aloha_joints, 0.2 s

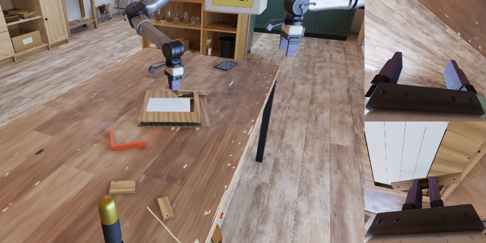R joints 63 32 -91 92 -114 76 -77, 502 -141 94, 0 1 -100, -64 -77 0, 17. L joints 79 71 -88 128 83 -86 -10, 390 319 290, 0 0 -100, -93 -38 0, 85. Torso joints 416. Base. Camera 1641 376 650, -79 -33 -51, -39 92 0
[1.387, 1.235, -1.527, 2.240, 1.446, -1.506, -0.177, 0.91, 1.095, 0.561, -1.593, 1.607, -1.989, 1.321, -1.346, 0.18, 0.416, 0.000, 0.000, 0.000]

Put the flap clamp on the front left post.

[1.387, 1.235, -1.527, 2.240, 1.447, -1.506, -0.178, 0.91, 1.097, 0.564, -1.550, 1.470, -1.957, 1.312, -1.277, 0.13, 0.416, 0.000, 0.000, 0.000]
